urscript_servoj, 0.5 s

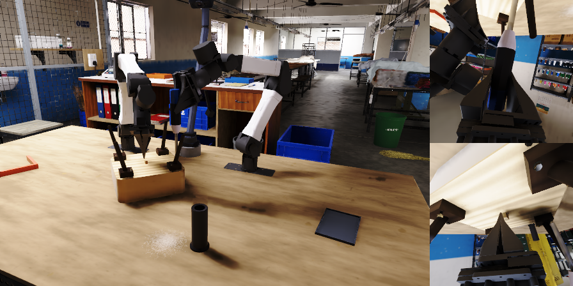R joints 49 12 97 43 98 15, 331 -5 860, 40 25 -88, -53 85 0, 0. L joints 35 -32 115 33 91 -1, 322 121 1032, 75 -50 -44, 56 82 2, 33. Camera 1135 604 1220, -88 -37 -30, -39 92 2
servoj([0.8572, 0.2131, 1.7003, 0.7574, 1.7074, 0.2664]) # right
rq_move(255) # right
servoj([0.6079, -0.5545, 2.0060, 0.5714, 1.5848, -0.0118]) # left
rq_move(142) # left

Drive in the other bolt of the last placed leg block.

servoj([0.6073, -0.5546, 2.0060, 0.5714, 1.5839, -0.0119]) # left
rq_move(176) # left
